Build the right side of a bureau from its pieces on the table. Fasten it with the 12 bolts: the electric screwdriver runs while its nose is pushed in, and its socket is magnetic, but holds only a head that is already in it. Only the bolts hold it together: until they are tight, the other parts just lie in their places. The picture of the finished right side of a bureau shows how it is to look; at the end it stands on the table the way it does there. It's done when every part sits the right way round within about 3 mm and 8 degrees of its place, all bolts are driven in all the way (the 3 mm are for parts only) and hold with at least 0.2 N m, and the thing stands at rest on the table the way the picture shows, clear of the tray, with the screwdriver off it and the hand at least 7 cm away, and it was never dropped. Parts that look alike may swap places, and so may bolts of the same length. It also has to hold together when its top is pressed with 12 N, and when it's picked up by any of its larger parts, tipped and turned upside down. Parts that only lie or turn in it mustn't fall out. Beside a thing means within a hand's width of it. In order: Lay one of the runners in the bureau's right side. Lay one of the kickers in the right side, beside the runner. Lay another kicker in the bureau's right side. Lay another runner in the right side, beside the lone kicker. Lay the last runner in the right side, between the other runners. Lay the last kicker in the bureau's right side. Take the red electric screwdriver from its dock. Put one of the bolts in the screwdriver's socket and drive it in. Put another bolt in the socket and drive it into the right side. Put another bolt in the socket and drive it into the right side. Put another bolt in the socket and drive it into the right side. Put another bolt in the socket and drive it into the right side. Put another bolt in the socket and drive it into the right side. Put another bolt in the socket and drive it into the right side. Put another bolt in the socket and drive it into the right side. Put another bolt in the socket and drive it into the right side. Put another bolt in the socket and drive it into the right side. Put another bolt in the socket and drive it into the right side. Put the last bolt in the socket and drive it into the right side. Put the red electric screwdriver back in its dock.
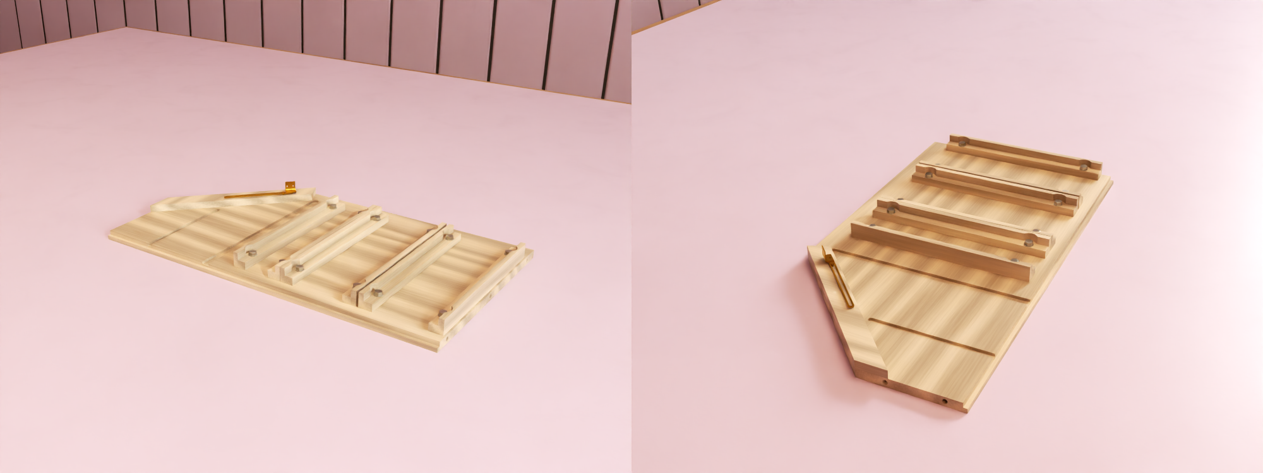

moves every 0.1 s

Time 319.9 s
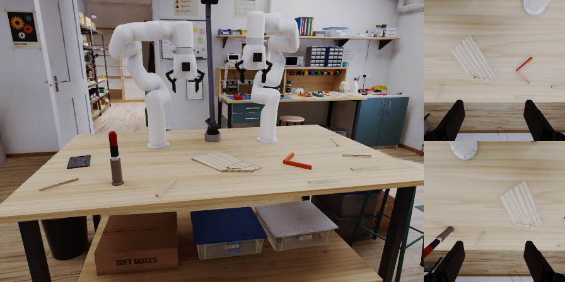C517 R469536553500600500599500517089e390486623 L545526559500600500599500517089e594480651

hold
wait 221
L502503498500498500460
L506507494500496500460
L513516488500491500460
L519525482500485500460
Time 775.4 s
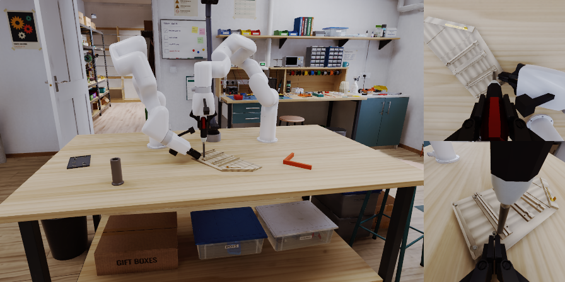C517 R480614560581557514517500401002e404487589 L488577558501600501401501483028e538495650

hold
hold
hold
hold
hold
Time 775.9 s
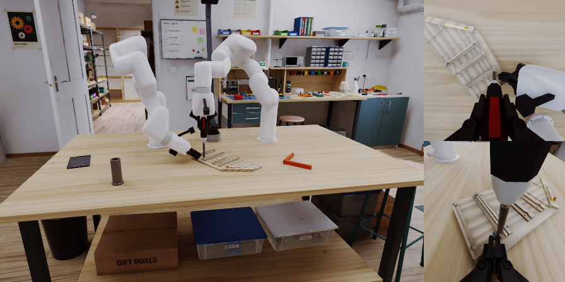C517 R480614560581557514517500401002e403487589 L488577558501600501402501483028e538495650

hold
L500503500
L500502500
L500500500
L500499500
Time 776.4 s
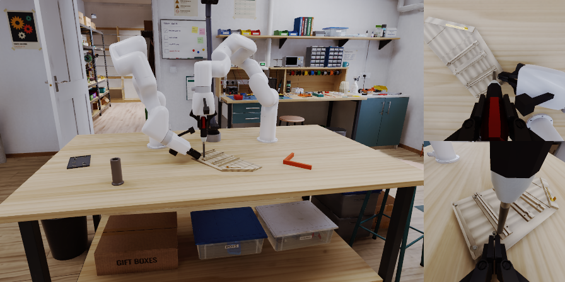C517 R480614560581557514517500401002e404487589 L488576558501600501401501483028e538495650

L500499500
hold
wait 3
L500500500
hold
hold
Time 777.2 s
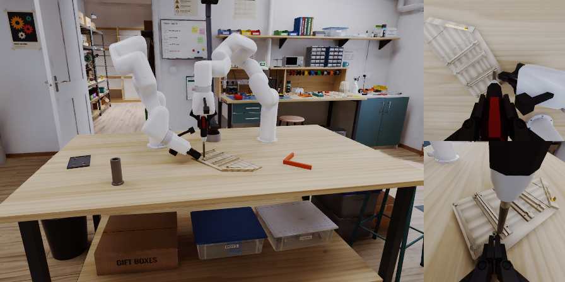C517 R480614560581557514517500401002e404487589 L488576558501600501401501483028e538495650

hold
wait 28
L500499500
L500498500
L500492500
L500485500
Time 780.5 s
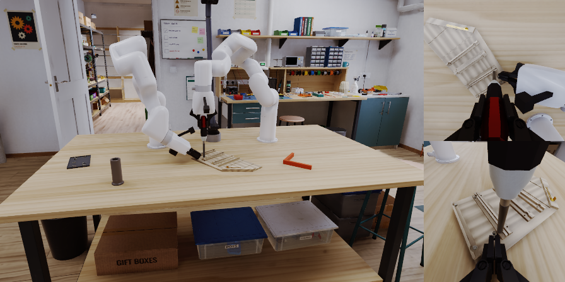C517 R480614560581556514517500401002e404487589 L488574559500600500401500483028e538495651

R500501499 L499475499
R500497499 L497470498
R498489496501500496500 L493463494
R495480492502500489500e496498509 L490458489500500500500
R491474484503500481500 L487460486
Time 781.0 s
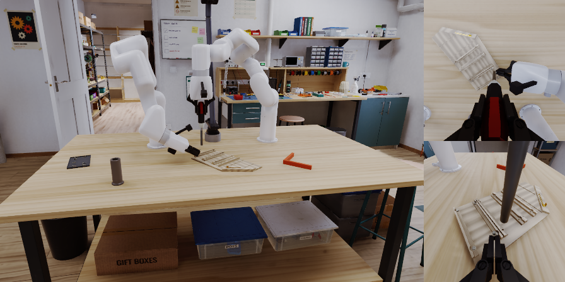C517 R479608558586548515517500401002e404486592 L485556555500600500401500483028e540493648

R488471479504500473500 L485466486
R488473478505500472500 L486476489
R495479484505499477500e460532481 L491488492
R501485489503500484500 L496497495500500501500
R504492496501500492500 L498502498
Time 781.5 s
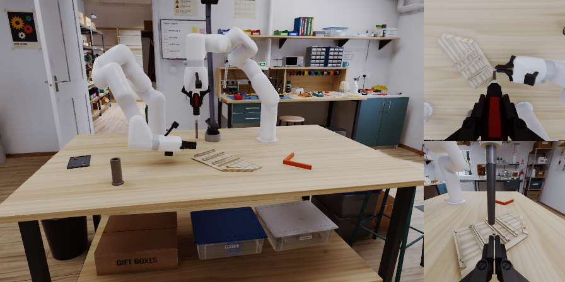C517 R477597550598512516516500401002e384498584 L480548551500600500401500484028e537496640

R504496500 L499502500
hold
L500500500
hold
hold
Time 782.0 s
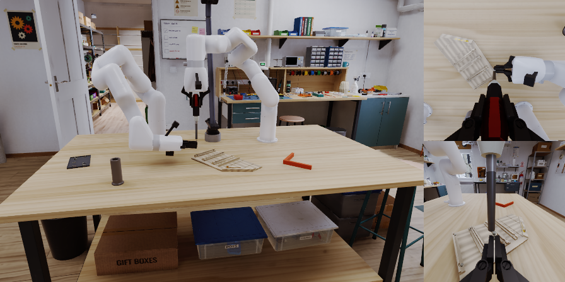C517 R477596550598510516516500401002e383499584 L480549551500600500401500483028e536496640

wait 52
L500500499
L500501498
L501502497
L500502498
L500502499
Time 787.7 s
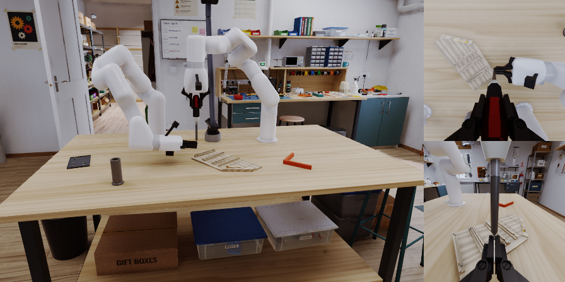C517 R477596550598510516516500401002e383499584 L480550550500600500401500483028e536497640

L500502500
L500501499
hold
L501500500
L501500501
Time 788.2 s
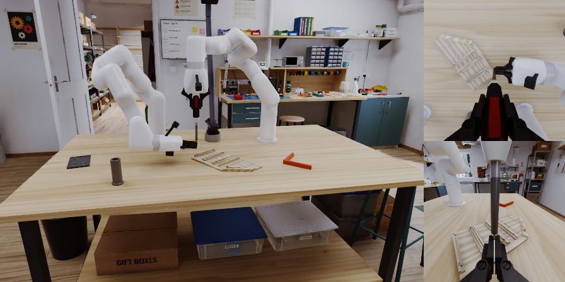C517 R477596550598511516516500401002e383499584 L480550550500600500401499484028e536497640

L500501502
L499501502
L498501501
L498502499
L499503499
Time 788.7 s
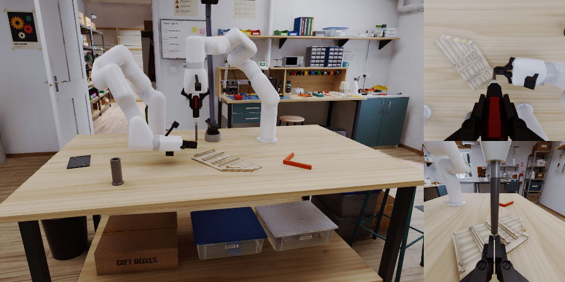C517 R477596550598511516516500401002e383499584 L480551550500600500401500483028e536497640

L501504500
L501506501
L501507501
L500508500
L500508500
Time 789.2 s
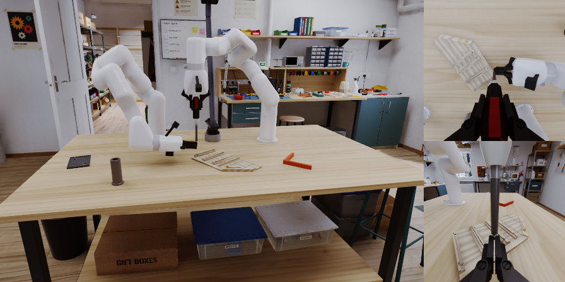C517 R477597550598511516516500401002e383499584 L480552550499600500401499483028e536497640

hold
L500504501
R500498500 L500500501
L500497500
hold
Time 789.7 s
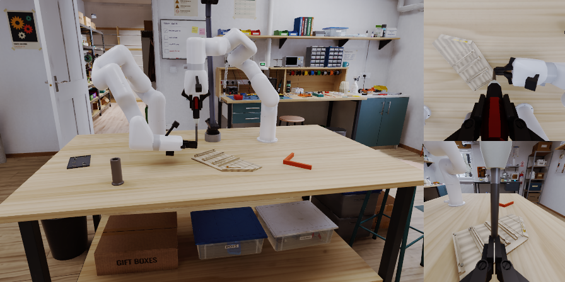C517 R478596550598511516516500401002e383499584 L480552550500600500401500483028e536497640

hold
hold
hold
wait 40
R500500500500500500503
hold
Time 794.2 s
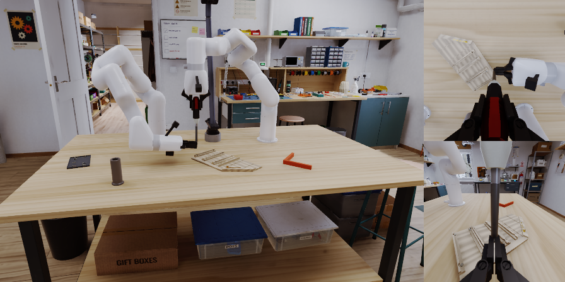C517 R478596550598511516516500401002e383499584 L480552550500600500401499483028e536497640

hold
hold
R497500499
R492500498
R484500497500500501500 L502500502
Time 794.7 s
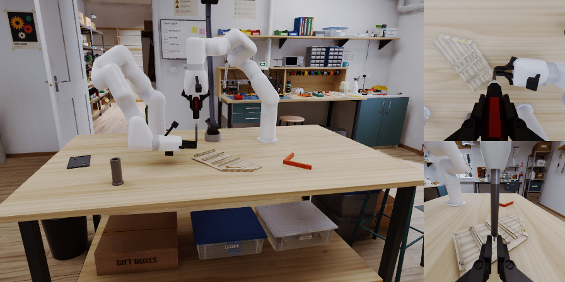C517 R476596549598511516516500401008e382499584 L480552550500600500401500483028e536497640

R473501497499500504500e504490512 L507501506
R462502496498500507500 L515503512
R453504497497500512500e519477523 L525506520e523482523
R447506499496499516500 L533510527
R446507501495499518500e531477523 L538514531
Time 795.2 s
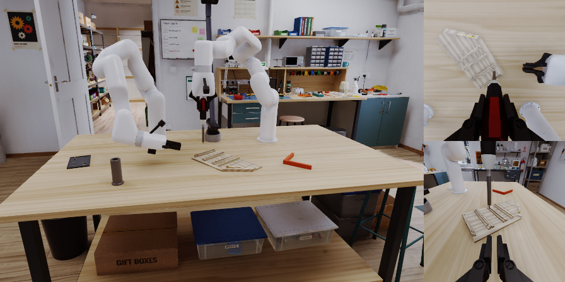C517 R456598548595528515516498401008e389490594 L490555558499600499401499483028e545490650

R445508501495499519500 L541517533e529489536
R447506501495498519500 L540516532
R443505500494499520500 L537516531
R442505501495499520500 L529517524
R442506500495498520500 L520516517
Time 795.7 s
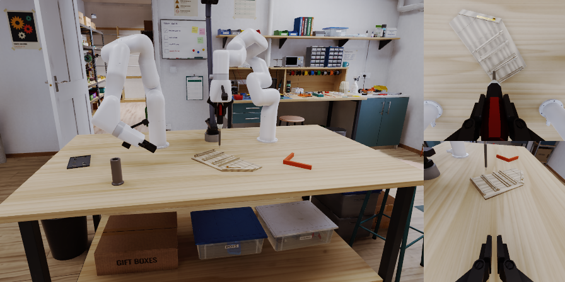C517 R426601549580559512518495402008e404482604 L509565573499600500401499484028e556489669

R443506499495498520500 L510512508
R444506499495498520500 L503508503
R443505500495499520500 L500504500
R442505499495498520500
R443504499496498520500
